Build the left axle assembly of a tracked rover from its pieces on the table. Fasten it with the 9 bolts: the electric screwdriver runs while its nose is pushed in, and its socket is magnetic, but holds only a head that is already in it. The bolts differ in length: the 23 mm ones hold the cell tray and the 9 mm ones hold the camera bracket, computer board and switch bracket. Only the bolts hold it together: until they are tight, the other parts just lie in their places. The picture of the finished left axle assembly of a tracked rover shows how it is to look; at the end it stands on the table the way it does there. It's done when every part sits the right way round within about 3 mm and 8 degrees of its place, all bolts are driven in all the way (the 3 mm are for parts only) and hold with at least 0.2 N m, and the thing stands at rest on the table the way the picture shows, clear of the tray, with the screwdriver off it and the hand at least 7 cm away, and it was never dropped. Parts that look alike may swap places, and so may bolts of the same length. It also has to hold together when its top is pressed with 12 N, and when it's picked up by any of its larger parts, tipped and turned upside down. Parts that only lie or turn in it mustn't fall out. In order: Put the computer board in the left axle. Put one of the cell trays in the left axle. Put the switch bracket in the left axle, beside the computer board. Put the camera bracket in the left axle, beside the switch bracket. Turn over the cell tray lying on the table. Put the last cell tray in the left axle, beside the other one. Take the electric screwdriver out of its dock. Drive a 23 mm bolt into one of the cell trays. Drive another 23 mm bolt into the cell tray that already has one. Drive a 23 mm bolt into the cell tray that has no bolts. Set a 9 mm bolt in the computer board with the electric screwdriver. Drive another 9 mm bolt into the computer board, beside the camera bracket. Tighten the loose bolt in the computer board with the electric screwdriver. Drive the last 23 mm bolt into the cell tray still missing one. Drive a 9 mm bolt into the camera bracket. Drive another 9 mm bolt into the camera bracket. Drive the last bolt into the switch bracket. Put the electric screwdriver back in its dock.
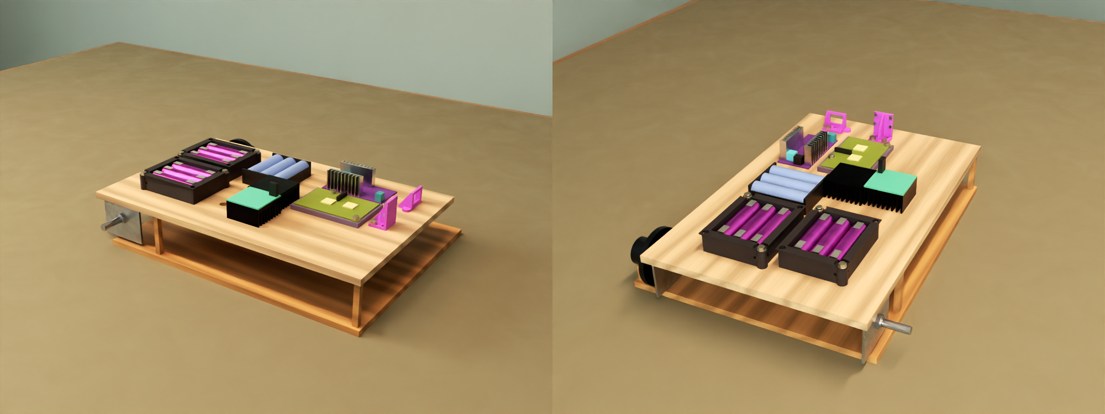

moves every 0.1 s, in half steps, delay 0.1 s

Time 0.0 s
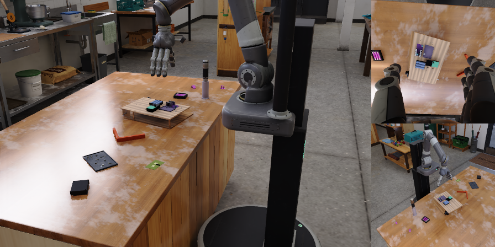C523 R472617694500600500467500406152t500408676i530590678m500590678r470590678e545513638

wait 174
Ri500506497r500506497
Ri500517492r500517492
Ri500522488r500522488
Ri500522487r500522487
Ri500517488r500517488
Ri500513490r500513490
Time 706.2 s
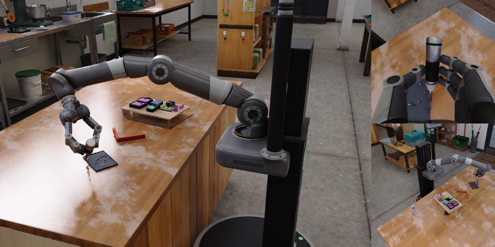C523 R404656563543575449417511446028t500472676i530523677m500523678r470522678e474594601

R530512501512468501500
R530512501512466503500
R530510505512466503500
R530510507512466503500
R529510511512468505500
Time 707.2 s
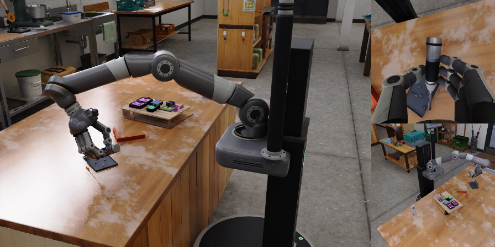C523 R417662566553584489452519414028t500472676i530523677m500523678r470522678e478587589

hold
hold
hold
hold
hold
hold
hold
hold
hold
hold
hold
hold
hold
hold
hold
hold
hold
hold
hold
Rr500485495
hold
hold
Rm500486495
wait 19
R500496500
R500492500
R502482498
R500470496502500502500
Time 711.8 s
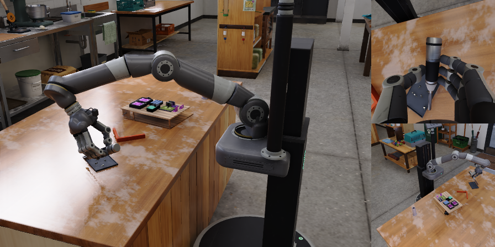C523 R417662566553584489452519414028t500472676i530523677m500523678r470522678e478587589

R499480488503498512500
R497506478503496522500
R498528468505494530500
R494540462506494534500
R494544458504496536500
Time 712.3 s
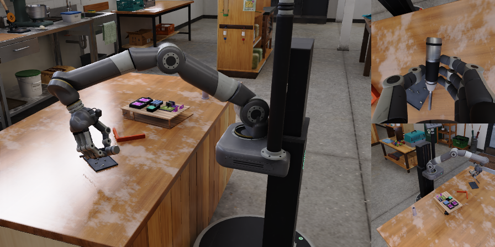C523 R417662562541591493452515414028t500472676i530523677m500523678r470522678e484578586

R496544458504498538500
R498542460504498538500
R496540462504498536500
R497536472503498526500
R499528484501498514500
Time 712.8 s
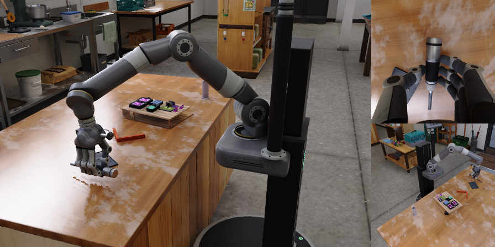C523 R415675551510599498451503413028t500472676i530523677m500523678r470522678e494567581

R500518494500500506500
R500508500
R500504500
hold
hold
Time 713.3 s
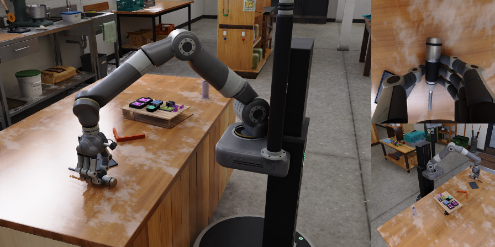C523 R414680549504600499452501413027t500472676i530523677m500523678r470522678e495566579

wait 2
R500500500t500523491i500488496m500488496r500486495
Rt500511497i500494498m500494498r500494498
Rt500499500i500501500m500501500r500501500
Rt500498500i500502500m500502500r500502500
Rt500498500i500503500m500503500r500503500
Rt500497500i500504500m500504500r500504500
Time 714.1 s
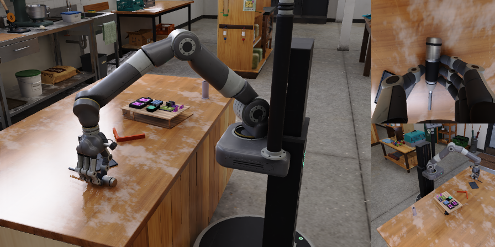C523 R414680549504600499452501413032t500469676i530525678m500524678r470524678e495566579

hold
hold
Ri500502500m500502500r500502500
Rt500501500m500502500r500503500
Ri500502500m500502500
hold
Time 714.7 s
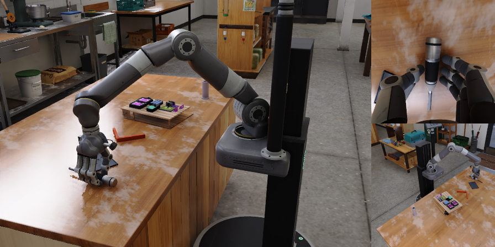C523 R414681549504600499452501412039t500467676i530529678m500529678r470529678e495566579

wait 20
R502502502500500502500
R502504502502502506500
R502502502502502506500
hold
hold
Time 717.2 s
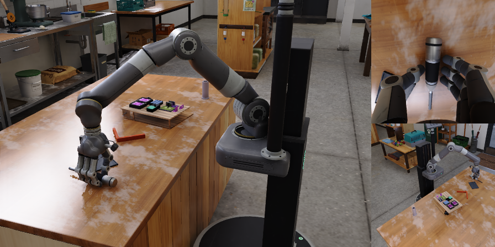C523 R415681549501600500451500413039t500468676i530530678m500530678r470530678e497565579

Rt500501500r500499500
Rt500505500i500496500m500496500r500495500
hold
Rt500505500i500496500m500496500r500495500
Rt500500499i500496500m500496500r500495500
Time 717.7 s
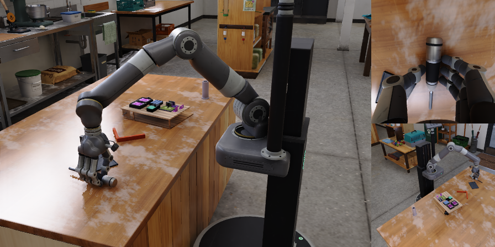C523 R415681549500600500451500413033t500471676i530527678m500527678r470526678e497565579

Ri500496500m500496500r500499500
Rt500499500i500496500m500495500
Rt500506499i500499500m500498500r500497499
Rt500517495i500494498m500494498r500491497
Rt500527490i500489496m500489496r500486496
Rt500527489i500487495m500486495r500485495
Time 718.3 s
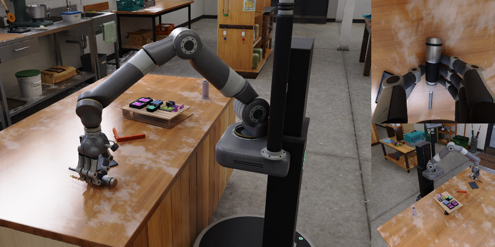C523 R415681549500600500451500413029t500471676i530524678m500524678r470524678e497565579

Rt500527489i500486495m500485495r500484495
hold
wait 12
R502494508500500496500
R507488516500500490500
R511480525497500484500t500526490
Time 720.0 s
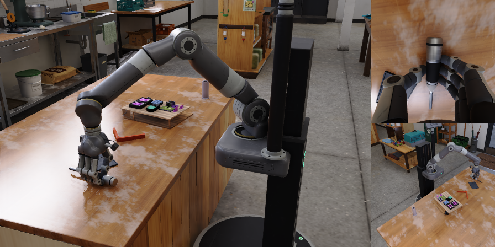C523 R415681550503600500451501413028t500473675i530524678m500524678r470524678e497565579

R514472531497498480500
R512470533497498480500
R512472531497500478500
R512474531497500478500
R508474532497500478500
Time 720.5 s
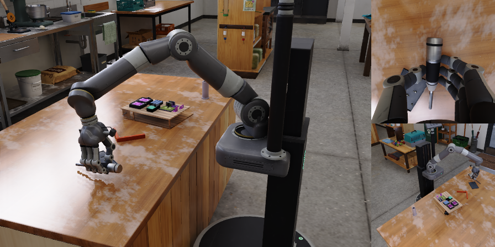C523 R419674559521598497453507412028t500473675i530524678m500524678r470524678e493567584

R508474532499500476500
R508476532499500478500
R506478532499500478500
R506476532497500478500
R504480532497500478500
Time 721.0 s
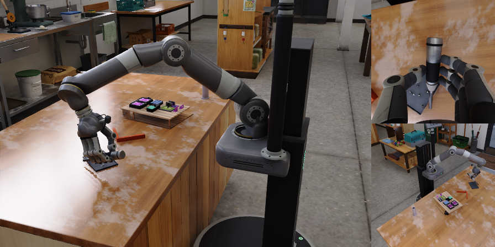C523 R421667567540591495455515412028t500473675i530524678m500524678r470524678e487573588

R503484530499500478500
R501492522501502484500
R501504512
R500506504500500498500
R498502502
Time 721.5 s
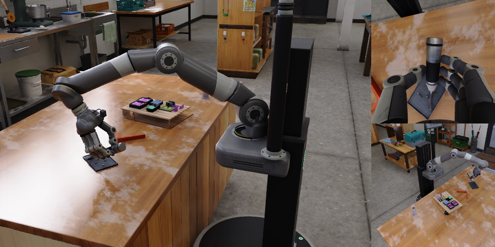C523 R422666573552585494456520412028t500473675i530524678m500524678r470524678e481581591

R494500502
R494498502
R494498504m500485494
R494498504
R490500500500504498500
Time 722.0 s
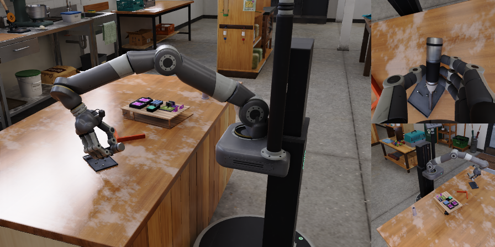C523 R420666574552585494457520412027t500473675i530524678m500524678r470524678e480583591

R488500495500510498500
R486500497500510500500
R488498505m500485495
R490498510
R491500512
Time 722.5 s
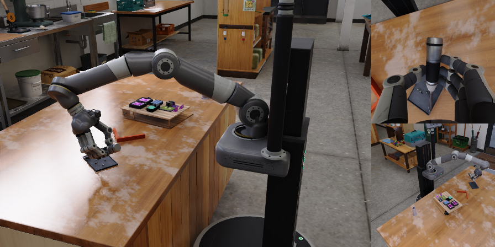C523 R417666574552585491452520415027t500473675i530524678m500524678r470523678e478586591

R493500512500502500500i500485495
R496500508
R502504502502500504500
R506512498506498510500
R506512498506498510500
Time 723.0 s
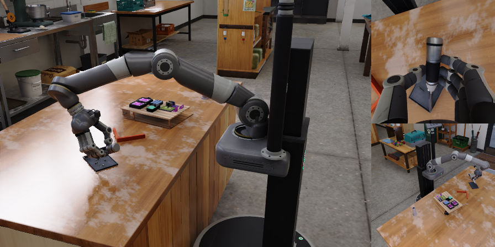C523 R416667575550586492451520415027t500473675i530524678m500524678r470523678e478587592

hold
hold
hold
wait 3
R498500502500500500500
hold
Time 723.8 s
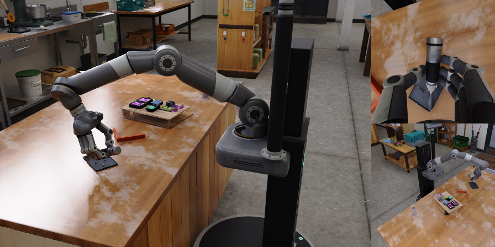C523 R417668575547588494450521416027t500473675i530524678m500524678r470523678e480583591

hold
hold
hold
Rt500525490
hold
